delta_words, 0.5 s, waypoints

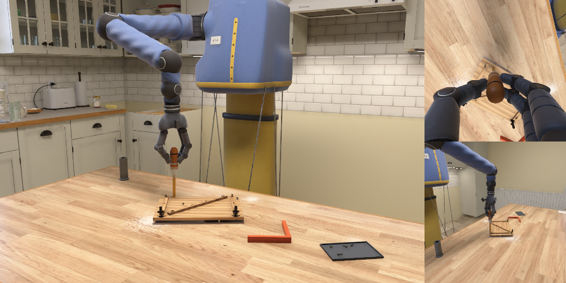R -146 338 1430, 2 100 3, 88 -3 47, 18, tips 0 -25 175, 15 18 177, -15 14 176. Base. Camera 523, 0 19 98, 100 0 0

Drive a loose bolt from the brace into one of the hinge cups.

R right 11 near 6 close 15t500520493i500480491m500488495 B500500500
